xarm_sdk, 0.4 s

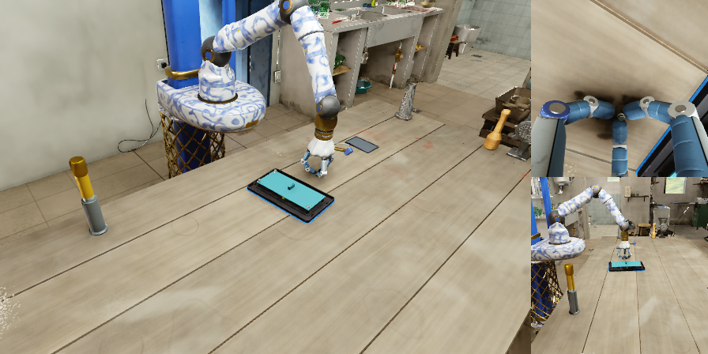R 534 83 7, 0 0 -100, -4 -100 0, 13, tips 0 -15 133, 12 7 132, -12 7 133. Base. Camera 1141 -741 679, -60 56 -57, 67 75 4
arm.set_servo_cartesian([534.1, 82.6, 6.9, 179.8, 0.1, -2.5])
arm.set_gripper_position(77)
arm.move_thumb(0.0, -15.1, 132.6)
arm.move_index(12.0, 7.0, 132.2)
arm.move_middle(-12.3, 7.4, 132.7)
base.move(0.0, 0.0, 0.0)

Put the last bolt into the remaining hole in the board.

arm.set_servo_cartesian([534.1, 82.2, 6.8, 179.9, 0.2, -2.5])
arm.set_gripper_position(16)
arm.move_thumb(0.0, -9.3, 132.5)
arm.move_index(8.6, 4.8, 132.3)
arm.move_middle(-8.2, 4.9, 132.8)
